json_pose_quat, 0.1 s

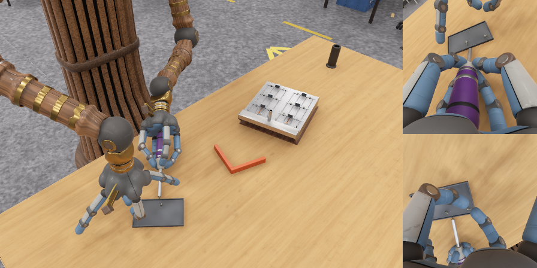R 709 -403 817, -1 0 -100, -99 17 1, 12, tips 0 -16 163, 146 0 158, 0 16 163, -146 0 158. L 625 -234 809, 69 -60 -41, -49 -80 36, 19, tips 0 19 177, 21 0 177, 0 -19 177, -17 0 178. Base. Camera 1260 -660 1630, -53 51 -68, 69 72 0
{"right": {"position": [0.709, -0.403, 0.817], "rotation": [0.003, 0.644, -0.765, -0.001], "gripper": 0.012, "thumb": [0.000, -0.016, 0.163], "index": [0.146, 0.000, 0.158], "middle": [0.000, 0.016, 0.163], "ring": [-0.146, 0.000, 0.158]}, "left": {"position": [0.625, -0.234, 0.809], "rotation": [0.291, 0.828, -0.132, 0.461], "gripper": 0.019, "thumb": [0.000, 0.019, 0.177], "index": [0.021, 0.000, 0.177], "middle": [0.000, -0.019, 0.177], "ring": [-0.017, 0.000, 0.178]}, "base": [0.000, 0.000, 0.000]}

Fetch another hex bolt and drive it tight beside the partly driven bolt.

{"right": {"position": [0.710, -0.403, 0.817], "gripper": 0.013, "thumb": [0.000, -0.017, 0.163], "index": [0.146, 0.000, 0.157], "middle": [0.000, 0.017, 0.163], "ring": [-0.145, 0.000, 0.158]}, "left": {"position": [0.626, -0.233, 0.808], "rotation": [0.279, 0.825, -0.152, 0.467], "gripper": 0.004, "thumb": [0.003, 0.006, 0.170], "index": [-0.011, -0.005, 0.155], "middle": [0.005, 0.009, 0.158], "ring": [0.002, -0.002, 0.166]}}
